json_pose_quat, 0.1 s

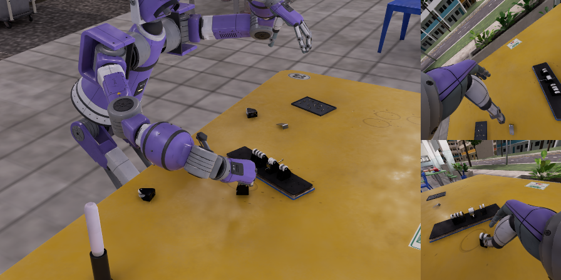R 616 -270 77, -34 56 -75, 84 54 1, 17, tips 15 24 124, 15 70 125, 6 43 74, -10 40 66. L 572 108 341, 0 0 -100, -100 0 0, 96, tips 15 12 123, 21 -106 124, 4 -106 125, -13 -107 122. Base. Camera 1266 -1398 905, -49 73 -48, 84 54 -3
{"right": {"position": [0.616, -0.270, 0.077], "rotation": [0.305, -0.448, -0.822, -0.175], "gripper": 0.017, "thumb": [0.015, 0.024, 0.124], "index": [0.015, 0.070, 0.125], "middle": [0.006, 0.043, 0.074], "ring": [-0.010, 0.040, 0.066]}, "left": {"position": [0.572, 0.108, 0.341], "rotation": [0.000, -0.707, 0.708, -0.001], "gripper": 0.096, "thumb": [0.015, 0.012, 0.123], "index": [0.021, -0.106, 0.124], "middle": [0.004, -0.106, 0.125], "ring": [-0.013, -0.107, 0.122]}, "base": [0.000, 0.000, 0.000]}

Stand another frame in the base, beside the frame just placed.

{"right": {"position": [0.613, -0.266, 0.080], "rotation": [0.238, -0.469, -0.848, -0.062], "gripper": 0.018, "index": [0.015, 0.069, 0.125], "ring": [-0.010, 0.040, 0.065]}}
